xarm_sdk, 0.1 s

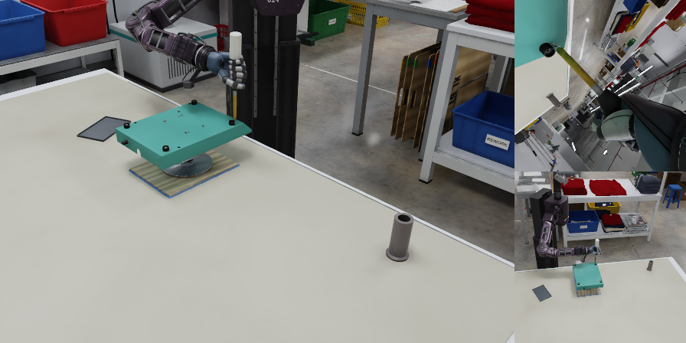R 535 -234 262, 100 8 -5, -9 98 -16, 0, tips 29 54 86, 17 32 56, 4 30 57, -8 27 53, -18 26 51. Base. Camera 1664 -489 705, -83 22 -51, 25 97 1
arm.set_servo_cartesian([534.9, -233.6, 262.1, -105.8, 80.3, -100.9])
arm.set_gripper_position(0)
arm.move_thumb(29.1, 54.1, 86.0)
arm.move_index(16.8, 31.7, 56.5)
arm.move_middle(4.4, 30.4, 56.6)
arm.move_ring(-8.0, 27.2, 53.1)
arm.move_little(-18.5, 26.3, 50.5)
base.move(0.0, 0.0, 0.0)

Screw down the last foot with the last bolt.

arm.set_servo_cartesian([534.7, -233.5, 260.9, -107.3, 80.3, -102.3])
arm.move_thumb(28.8, 56.2, 85.3)
arm.move_index(16.8, 38.6, 48.4)
arm.move_middle(4.5, 40.4, 49.6)
arm.move_ring(-8.7, 37.9, 45.8)
arm.move_little(-18.5, 35.3, 38.6)
base.move(-0.1, 0.0, 0.0)
